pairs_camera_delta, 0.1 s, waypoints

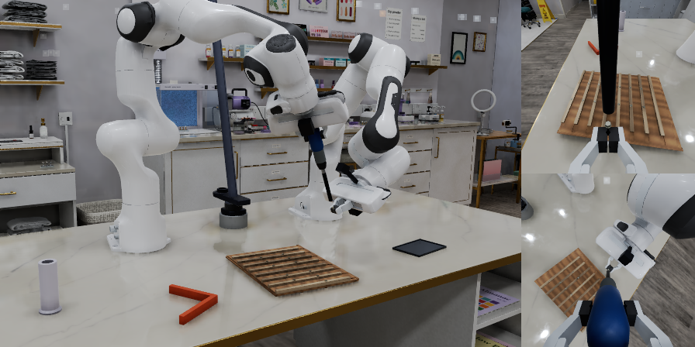R 139 -99 1383, 33 70 63, 93 -15 -32, 34. L 209 98 1468, -75 53 -40, -55 -15 82, 2. Camera 509, 1 -98 -17

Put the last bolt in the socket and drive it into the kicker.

R: position x=+0 y=+0 z=+0 rotation rx=+0.0 ry=+0.1 rz=+0.0 grip=-34 | L: position x=-1 y=-1 z=+0 grip=+1
